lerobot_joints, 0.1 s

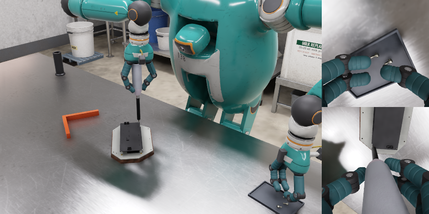R joints 93 46 -70 125 85 -93 133, 349 -65 165, 5 -3 -100, 82 -57 6, 18, tips 0 -17 143, 12 20 145, -12 17 145. L joints 50 100 -70 114 -96 48 82, 354 448 21, 9 -4 -100, 64 77 3, 10, tips 0 15 130, 12 -13 131, -12 -13 131. Torso joints 457. Base. Camera 1029 642 608, -66 -59 -47, -66 75 -1
{"right_j1.pos": 92.9, "right_j2.pos": 46.4, "right_j3.pos": -69.8, "right_j4.pos": 125.3, "right_j5.pos": 85.4, "right_j6.pos": -93.4, "right_j7.pos": 133.2, "right_grip.pos": 15, "right_thumb_x.pos": 0.0, "right_thumb_y.pos": -17.3, "right_thumb_z.pos": 143.2, "right_index_x.pos": 11.5, "right_index_y.pos": 19.5, "right_index_z.pos": 145.4, "right_middle_x.pos": -11.5, "right_middle_y.pos": 16.9, "right_middle_z.pos": 145.1, "left_j1.pos": 50.1, "left_j2.pos": 99.5, "left_j3.pos": -69.9, "left_j4.pos": 114.0, "left_j5.pos": -96.2, "left_j6.pos": 47.6, "left_j7.pos": 82.3, "left_grip.pos": 8, "left_thumb_x.pos": 0.0, "left_thumb_y.pos": 14.5, "left_thumb_z.pos": 129.7, "left_index_x.pos": 11.5, "left_index_y.pos": -13.2, "left_index_z.pos": 130.7, "left_middle_x.pos": -11.5, "left_middle_y.pos": -12.9, "left_middle_z.pos": 130.9, "t1.pos": 457.3, "forward.pos": 0.0, "left.pos": 0.0, "turn_left.pos": 0.0}

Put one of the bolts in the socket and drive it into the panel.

{"right_j1.pos": 93.0, "right_j2.pos": 46.4, "right_j3.pos": -69.8, "right_j4.pos": 125.3, "right_j5.pos": 85.4, "right_j6.pos": -93.4, "right_j7.pos": 133.1, "right_grip.pos": 3, "right_thumb_x.pos": 0.0, "right_thumb_y.pos": 8.4, "right_thumb_z.pos": 130.7, "right_index_x.pos": 11.5, "right_index_y.pos": -6.2, "right_index_z.pos": 134.4, "right_middle_x.pos": -11.5, "right_middle_y.pos": -3.3, "right_middle_z.pos": 136.4, "left_j1.pos": 50.1, "left_j2.pos": 99.5, "left_j3.pos": -69.9, "left_j4.pos": 113.9, "left_j5.pos": -96.2, "left_j6.pos": 47.6, "left_j7.pos": 82.3, "left_grip.pos": 8, "left_thumb_x.pos": 0.0, "left_thumb_y.pos": 14.7, "left_thumb_z.pos": 129.7, "left_index_x.pos": 11.5, "left_index_y.pos": -13.3, "left_index_z.pos": 130.7, "left_middle_x.pos": -11.5, "left_middle_y.pos": -13.0, "left_middle_z.pos": 130.9, "t1.pos": 457.4, "forward.pos": 0.0, "left.pos": 0.0, "turn_left.pos": 0.0}
